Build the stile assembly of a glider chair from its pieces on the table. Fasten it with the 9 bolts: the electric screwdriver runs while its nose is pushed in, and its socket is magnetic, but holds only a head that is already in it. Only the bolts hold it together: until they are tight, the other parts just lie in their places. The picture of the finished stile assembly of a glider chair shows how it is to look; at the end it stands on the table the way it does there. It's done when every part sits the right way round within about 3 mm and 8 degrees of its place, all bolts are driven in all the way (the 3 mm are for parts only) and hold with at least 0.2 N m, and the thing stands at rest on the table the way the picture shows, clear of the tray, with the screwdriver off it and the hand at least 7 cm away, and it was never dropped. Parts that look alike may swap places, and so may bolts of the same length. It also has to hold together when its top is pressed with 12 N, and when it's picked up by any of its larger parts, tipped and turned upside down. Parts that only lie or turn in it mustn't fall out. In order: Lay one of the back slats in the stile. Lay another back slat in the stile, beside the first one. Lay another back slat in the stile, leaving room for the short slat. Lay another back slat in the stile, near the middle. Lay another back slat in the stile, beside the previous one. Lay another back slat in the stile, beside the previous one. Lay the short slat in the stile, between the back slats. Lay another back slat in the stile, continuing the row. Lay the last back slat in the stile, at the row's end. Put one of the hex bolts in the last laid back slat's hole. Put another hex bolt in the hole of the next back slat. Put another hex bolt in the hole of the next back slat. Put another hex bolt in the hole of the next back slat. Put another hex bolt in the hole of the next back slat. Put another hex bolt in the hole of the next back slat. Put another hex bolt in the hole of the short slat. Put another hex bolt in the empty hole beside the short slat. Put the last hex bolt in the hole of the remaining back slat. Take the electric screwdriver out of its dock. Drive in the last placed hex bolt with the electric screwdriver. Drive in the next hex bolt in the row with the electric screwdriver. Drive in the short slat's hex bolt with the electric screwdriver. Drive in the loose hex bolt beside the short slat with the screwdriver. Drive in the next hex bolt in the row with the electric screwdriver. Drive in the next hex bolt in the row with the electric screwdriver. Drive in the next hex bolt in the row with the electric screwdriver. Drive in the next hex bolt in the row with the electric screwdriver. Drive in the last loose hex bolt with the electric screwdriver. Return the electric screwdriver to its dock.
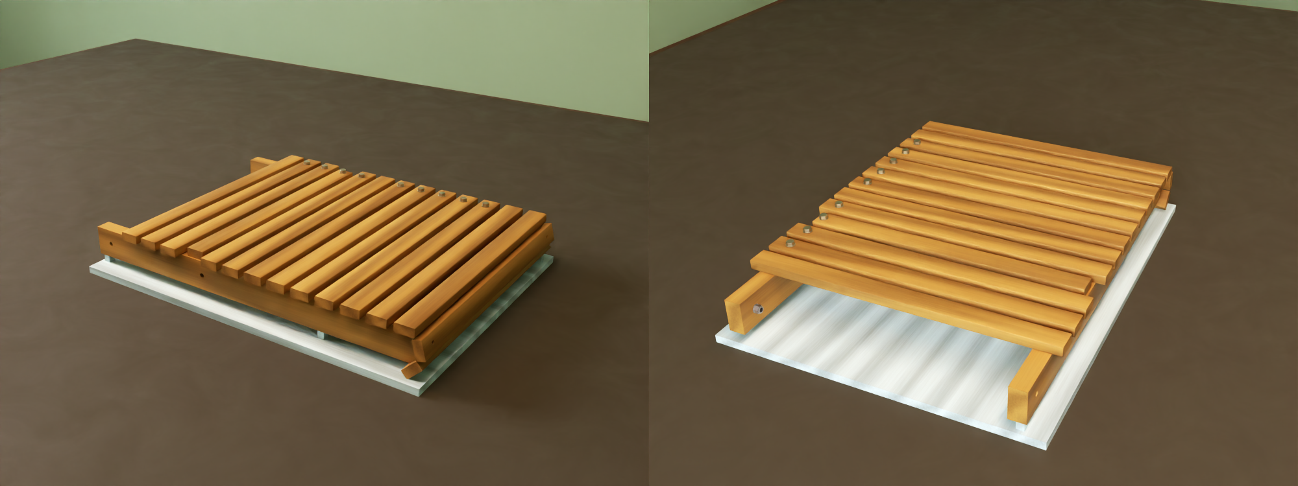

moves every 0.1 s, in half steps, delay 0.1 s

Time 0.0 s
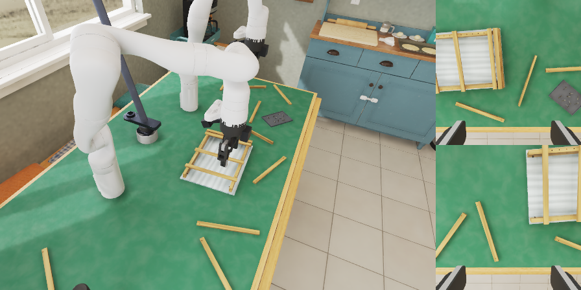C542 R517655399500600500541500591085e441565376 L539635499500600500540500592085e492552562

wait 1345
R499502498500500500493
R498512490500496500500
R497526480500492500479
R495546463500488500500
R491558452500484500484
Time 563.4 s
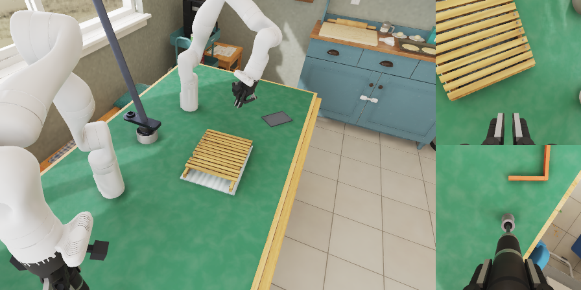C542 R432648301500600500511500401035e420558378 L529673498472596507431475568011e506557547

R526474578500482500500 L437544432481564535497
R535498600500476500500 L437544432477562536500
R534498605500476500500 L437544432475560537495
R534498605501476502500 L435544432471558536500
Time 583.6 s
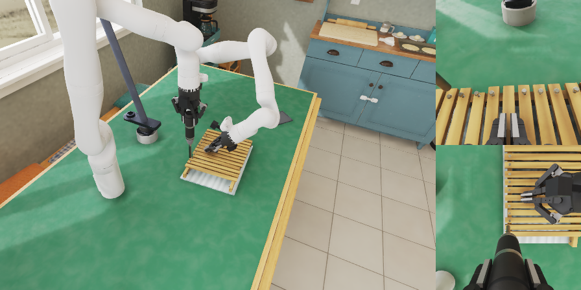C542 R481661452500600499594500467035e419550414 L498710465431570517533510594004e549608515

hold
hold
hold
hold
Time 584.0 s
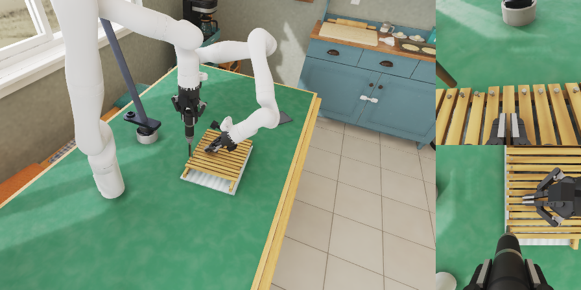C542 R481661453500600499594500467035e420550414 L498710465431570517533510594004e549608515

R500498500
hold
hold
hold
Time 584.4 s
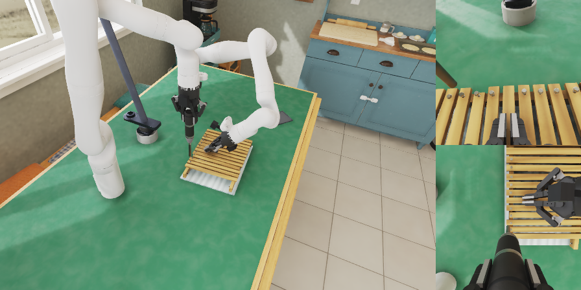C542 R481661453500600499594500467035e420550414 L498710465431570517533510594004e549608515

hold
hold
hold
hold
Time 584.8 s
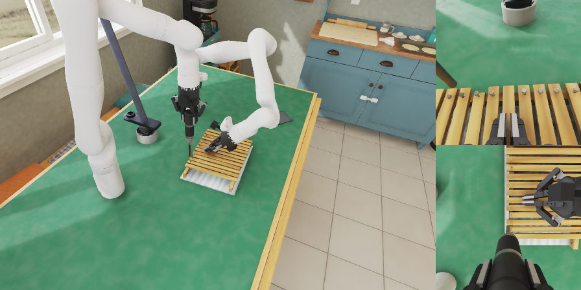C542 R481661453500600499594500467035e420550414 L498710465431570517533510594004e549608515

hold
hold
hold
hold
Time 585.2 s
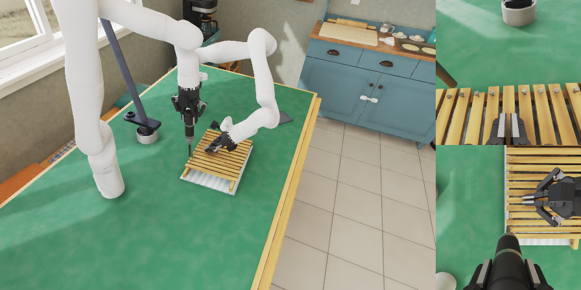C542 R481661453500600499594500467035e420550414 L498710465431570517533510594004e549608515

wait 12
R503498501500496500500
R505500502500488500500
R508502504500480500500
R508502504500478500500
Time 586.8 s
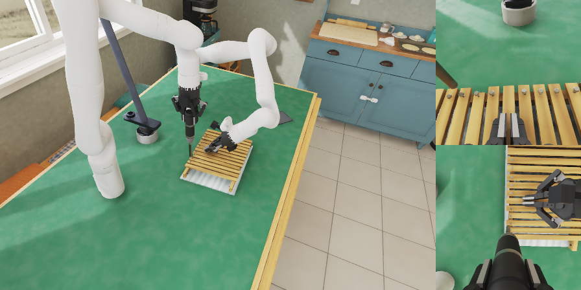C542 R481661453500600499595500469035e420550414 L498710465431570517533510594004e549608515

R508502504500482500500
R507502502500490500500
R505502502
R503502501
